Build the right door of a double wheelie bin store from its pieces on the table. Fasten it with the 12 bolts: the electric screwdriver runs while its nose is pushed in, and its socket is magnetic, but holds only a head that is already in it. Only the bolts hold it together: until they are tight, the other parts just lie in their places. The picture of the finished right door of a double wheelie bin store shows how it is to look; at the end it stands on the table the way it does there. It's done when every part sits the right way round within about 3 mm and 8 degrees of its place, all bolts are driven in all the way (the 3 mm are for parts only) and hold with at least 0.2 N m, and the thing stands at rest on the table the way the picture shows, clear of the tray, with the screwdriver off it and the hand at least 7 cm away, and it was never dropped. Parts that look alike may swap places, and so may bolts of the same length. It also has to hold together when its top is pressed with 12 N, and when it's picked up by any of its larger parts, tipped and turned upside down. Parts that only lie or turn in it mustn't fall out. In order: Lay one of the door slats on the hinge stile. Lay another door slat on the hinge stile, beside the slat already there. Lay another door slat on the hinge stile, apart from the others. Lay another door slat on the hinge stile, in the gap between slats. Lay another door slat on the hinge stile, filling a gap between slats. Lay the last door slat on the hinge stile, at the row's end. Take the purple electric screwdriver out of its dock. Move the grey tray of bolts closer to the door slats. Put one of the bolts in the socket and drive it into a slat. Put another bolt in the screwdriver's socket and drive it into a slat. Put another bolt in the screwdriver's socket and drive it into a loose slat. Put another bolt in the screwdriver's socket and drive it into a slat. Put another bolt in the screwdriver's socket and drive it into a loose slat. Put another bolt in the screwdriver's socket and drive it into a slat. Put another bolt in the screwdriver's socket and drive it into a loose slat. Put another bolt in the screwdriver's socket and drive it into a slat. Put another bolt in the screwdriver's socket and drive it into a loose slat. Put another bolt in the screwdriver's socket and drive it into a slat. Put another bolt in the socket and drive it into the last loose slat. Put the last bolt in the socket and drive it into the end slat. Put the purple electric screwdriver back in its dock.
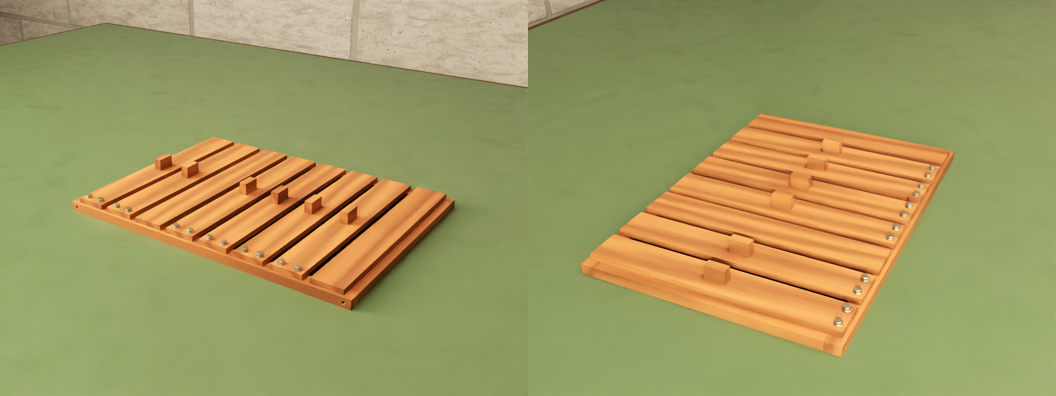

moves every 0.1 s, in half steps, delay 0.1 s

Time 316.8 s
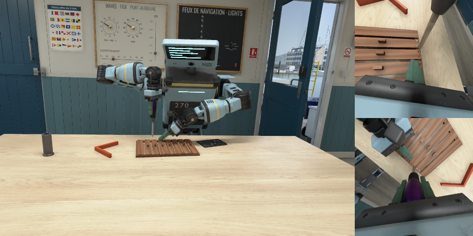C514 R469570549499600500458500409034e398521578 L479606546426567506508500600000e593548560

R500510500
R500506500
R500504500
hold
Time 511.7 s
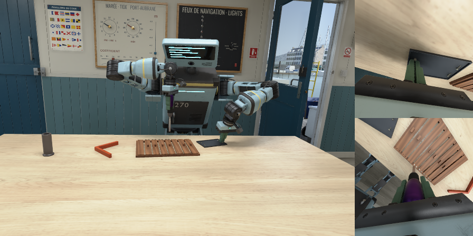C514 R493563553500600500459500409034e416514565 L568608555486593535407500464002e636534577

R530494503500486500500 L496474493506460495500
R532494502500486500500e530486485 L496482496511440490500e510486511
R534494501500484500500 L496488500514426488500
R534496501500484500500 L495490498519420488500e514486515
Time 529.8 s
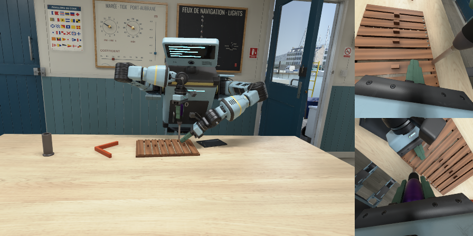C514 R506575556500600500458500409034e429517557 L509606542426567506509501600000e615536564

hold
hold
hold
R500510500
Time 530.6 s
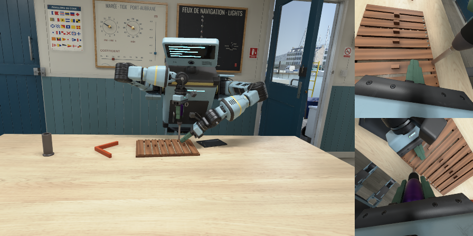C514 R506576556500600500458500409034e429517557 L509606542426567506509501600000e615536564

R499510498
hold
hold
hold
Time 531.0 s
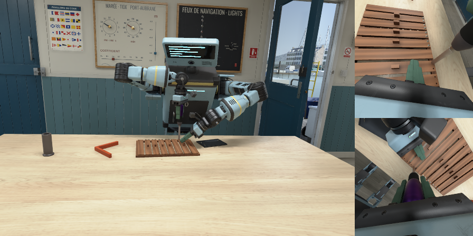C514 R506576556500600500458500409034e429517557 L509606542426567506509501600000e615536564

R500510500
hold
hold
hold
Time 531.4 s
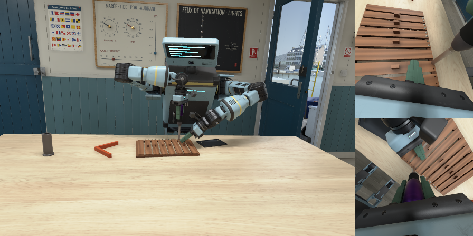C514 R506576556500600500458500409034e429517557 L509606542426567506509501600000e615536564

hold
R499510498
hold
hold
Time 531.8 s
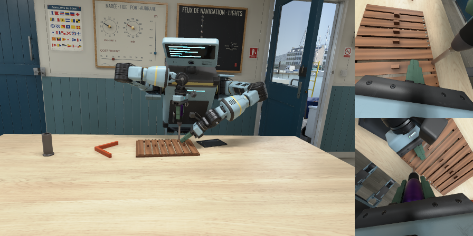C514 R506576556500600500458500409034e429517557 L509606542426567506509501600000e615536564

R500510500
hold
hold
hold
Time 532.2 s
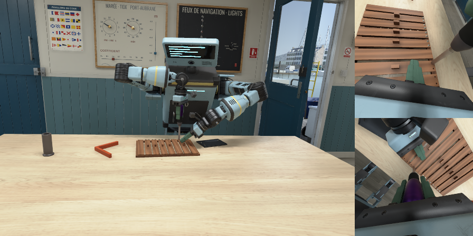C514 R506576556500600500458500409034e429517557 L509606542426567506509501600000e615536564

hold
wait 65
R499504498
R499496498
R499488498
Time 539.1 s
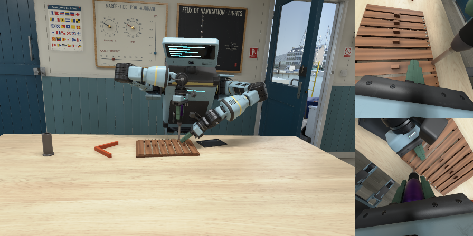C514 R506576556500600500458500409034e429517557 L509606542426567506509501600000e615536564

R500484500
R500472500
R497468499 L501504502
R483472497 L503492501
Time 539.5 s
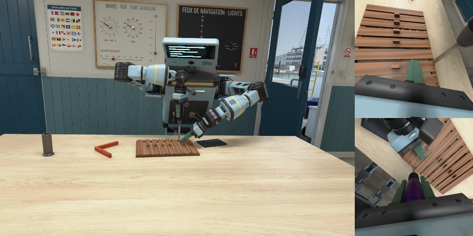C514 R506573556500600500458500409034e429516557 L509606541426567506509501600000e615536564

R467478496 L505478502496502497514
R452476497 L516470501481508489508
R443470497 L532474502463516476500
R447472497e453492530 L541486502451524464500
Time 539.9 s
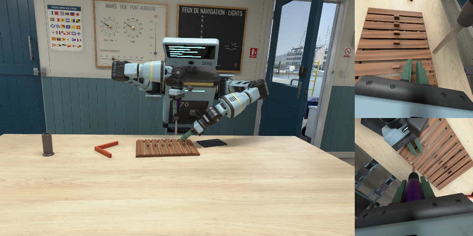C514 R500567555500600500458500409034e423515561 L510602542428570504511506599013e615530565

R459478498 L547498499445528456500
R477488498 L550504497446534451500e419378527
L551502499452536448500e445426523
L551502499454538445500e472466512
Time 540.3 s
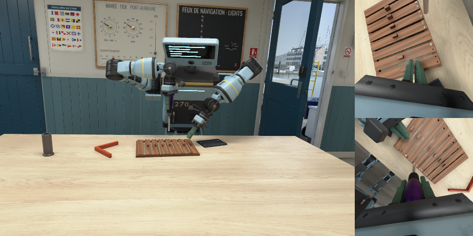C514 R491563554500600500458500409034e415514566 L521600542455588485542536583006e600499571

L551502499458538443500e487494502
L550502497463538440500e494514492
L550500497471540436500e493524486
L551498499476540434500e487532482
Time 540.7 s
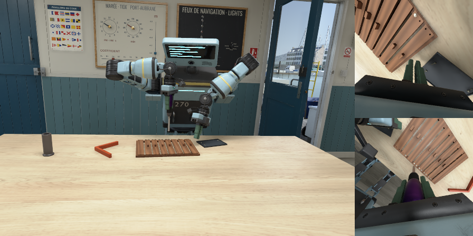C514 R491563554500600500458500409034e415514566 L531601541483593468574534559006e598499570

L550502502480538434500e483538479
L535510503487526453500e484536481
L520518504496512475500
L511516504499504489500e496518491
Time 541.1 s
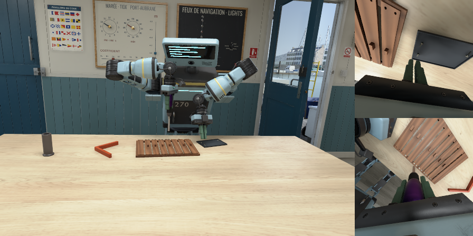C514 R491563554500600500458500409034e415514566 L540601541512588454594504533006e596506567

hold
hold
hold
hold
hold
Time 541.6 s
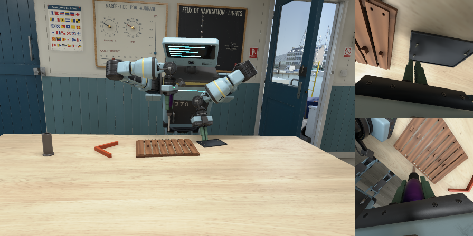C514 R491563554500600500458500409034e415514566 L542603542516587454595500532006e595508566

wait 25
L501506497
L503516492500498500500
L504522489
L505524488500498500500
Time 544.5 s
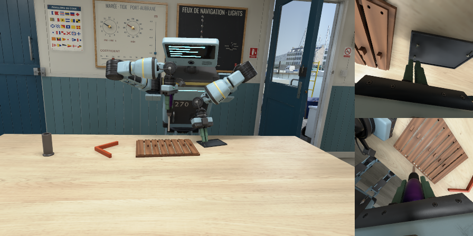C514 R491563554500600500458500409034e415514566 L542606540516587454595500533006e595511565

L504520491500498500500
L504514494
L501508497
hold
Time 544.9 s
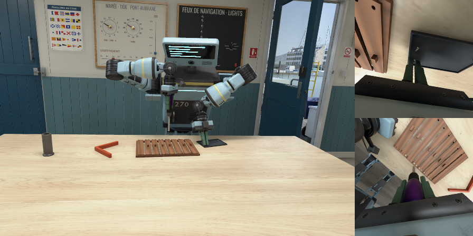C514 R491563554500600500458500409034e415514566 L543609539516587454594500533006e595513564

hold
L500504500500500500494
hold
hold
hold
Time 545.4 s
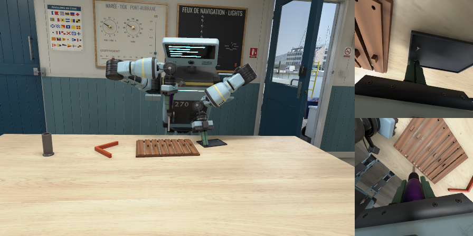C514 R491563554500600500458500409034e415514566 L543609539517587454594500534002e595513564

hold
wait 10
R502498499 L500502500
R515496499500496500500 L500494504
R530496498500488500500 L498482510501500502500
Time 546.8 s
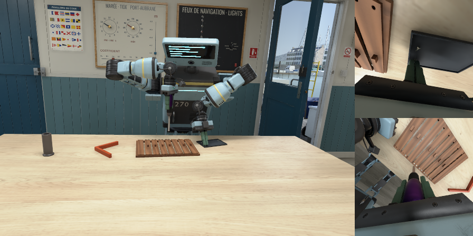C514 R491563554500600500458500409034e415514566 L543609539517587454594500534002e595513564

R547494501500482500500 L496472513504492516500e526482512
R559494502500478500500e553488476 L496470515507482532500
R564492502500476500500 L498474514513470549500
R565490501499474498500 L499478512521462561500
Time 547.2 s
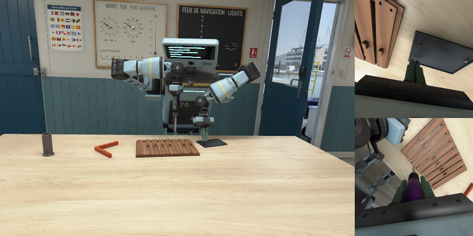C514 R502562554500600500471500404034e424512561 L542603542506591458590513542002e601510566

R566490503499474498500 L501484511529458566500e618538530
R566490503500474500500 L504486512533458566500
R564490504500474500500 L510492515539458561500
R561494505500476500500 L513500518546458555500
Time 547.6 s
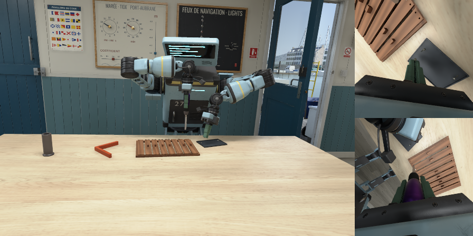C514 R516560555500600500490500400034e437510556 L542600544472593476559537572002e625518572

R562492503500476500500 L514500515549460554500
R564492502500474500500 L514502515555462551500
R566492503499474498500 L513502518559464547500
R564494504499476498500e564496499 L513502521562468543500
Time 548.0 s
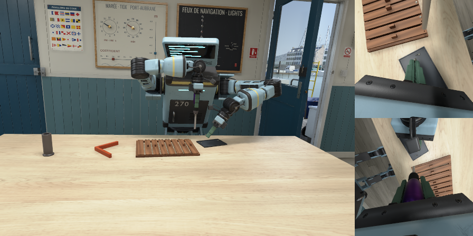C514 R530559556500600500509500400034e451510553 L546600548442581497522519596002e642532582

R557502503500480500500 L504502522558474536500e527558527
R547512501500484500500 L494504523550482529500
R529518499499490498500 L480502519530490516500
R509520500 L471502514
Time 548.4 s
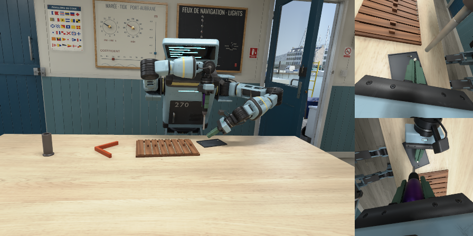C514 R542561556500600500523500403034e464512553 L545601553423562514504482598002e648546588

R500512500 L477500507
L490500503500500500500
R500500500
hold
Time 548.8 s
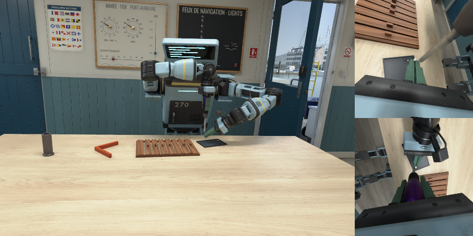C514 R542563556501600500523500403034e464513552 L542601554423562515504481598002e647546587

hold
hold
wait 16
R499498498500498500500
R498500492
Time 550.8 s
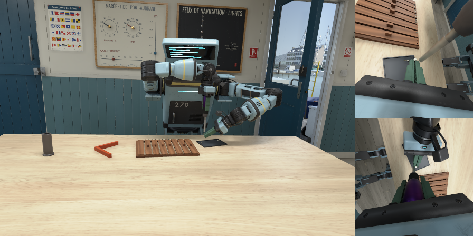C514 R542563556501600500524500403034e464513552 L542601554423562515504481598002e647546587

R497504490500498500500
R497508490500496500500
R496508493
R498506496
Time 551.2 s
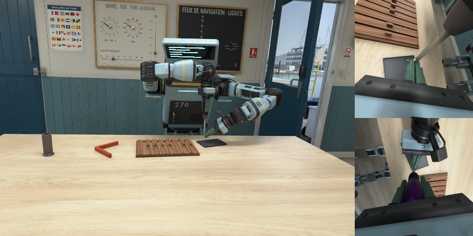C514 R541565554501600500526500403034e464514552 L542601554423562515504481598002e647546587

R498504501
R497502499
R498500496 L500498500
R502500495
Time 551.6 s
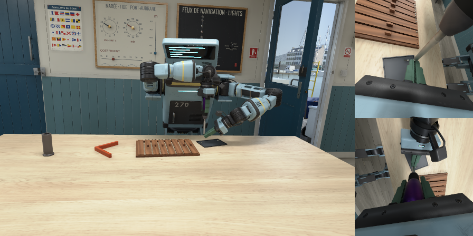C514 R541565553501600500526500403034e463515552 L542601554423562515504481598002e647546587

L502498499494500501500
L502498499483500502500
L499498498477500503500
R499500503 L499498498474500502500
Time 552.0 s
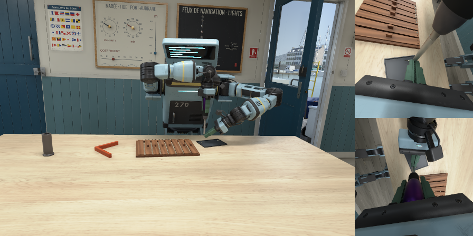C514 R541565553501600501526500403034e464515552 L542601553422562508504492600002e649545588

L499498498480500501500
hold
hold
hold
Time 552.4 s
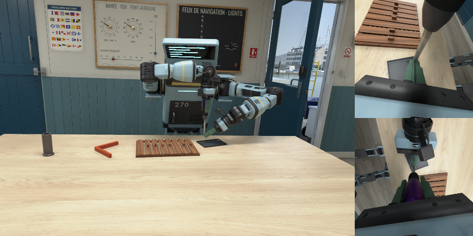C514 R541565553501600500526500403034e464515552 L542601553422563503504500600002e649544589

hold
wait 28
L500498500500500500515
L500500500500500500508
R500498500
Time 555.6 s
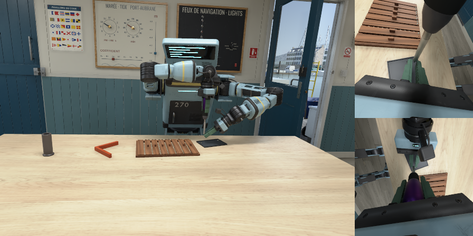C514 R541565553501600500526500403034e464515552 L542600553422563503504500600011e649544589

L507496501
L520486499500500500491
R489496501500508500500e487490502 L513478496e506484508
R470496504500520500500 L487476488499502498500
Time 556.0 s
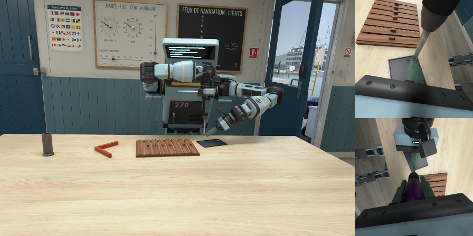C514 R541565553501600500525500403034e464515552 L545599553422563503504500600000e651544591

R446496504500534500500 L454484480
R425494506502548499500 L426498477500504496500
R418490505502554499500e419484513 L411504475500504496500
R418488505501556502500 L406506473500504496500
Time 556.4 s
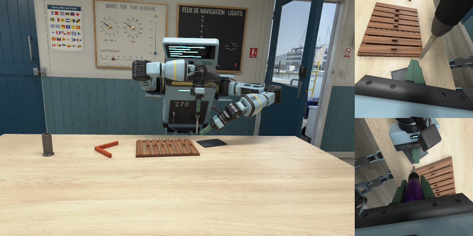C514 R528564554501600500497500400034e453513552 L533596549424565504506500600000e644541583

R423494507501552502500 L411506473
R426504508501548502500 L412508472498502496500e415494446
R445514507500534500500 L427516479498502496500
R473520504500514500500 L448528486499502498500
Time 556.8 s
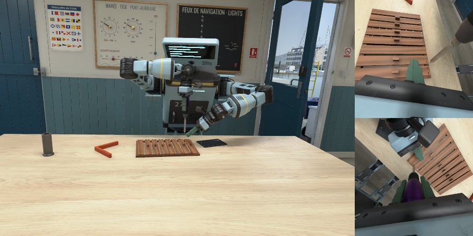C514 R512565556500600500460500408034e436511556 L514598543426567506509500600000e626540570

R496516500 L474534493
R502508499 L492532497
L498524501
R499498503500500500500 L500514500
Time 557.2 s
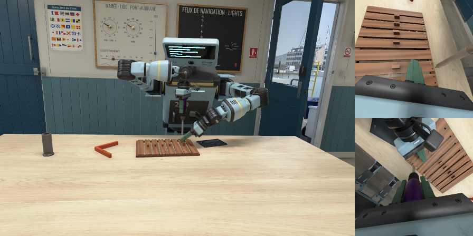C514 R510568556500600500458500409034e433513557 L509605542426567507509500600000e618545566

R500498500 L500506500
hold
L501504502
hold
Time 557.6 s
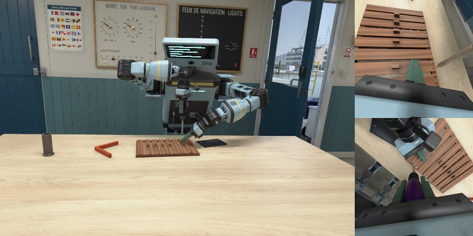C514 R510568556500600500458500409034e433513557 L509606542426567506509501600000e618545566

hold
hold
hold
hold
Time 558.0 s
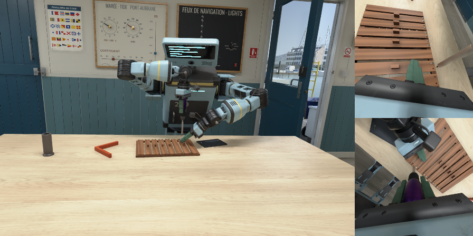C514 R510568556500600500458500409034e433513557 L509606542426567506509501600000e618545566

hold
hold
hold
hold
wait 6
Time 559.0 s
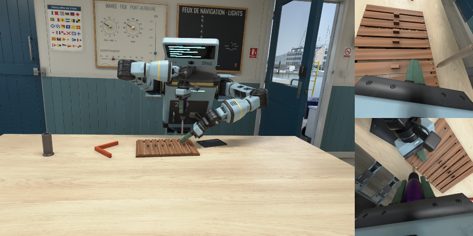C514 R510568556500600500458500409034e433513557 L509606542426567506509501600000e618545566

hold
hold
hold
hold
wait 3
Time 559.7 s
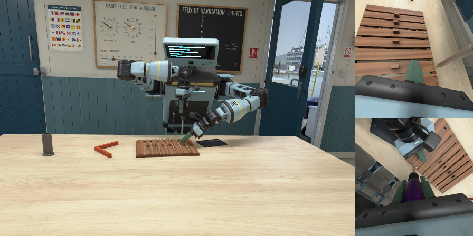C514 R510568556500600500458500409034e433513557 L509606542426567506509501600000e618545566

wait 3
R500500500
R500508500
R501514502e500500500
R500516500
R500516500
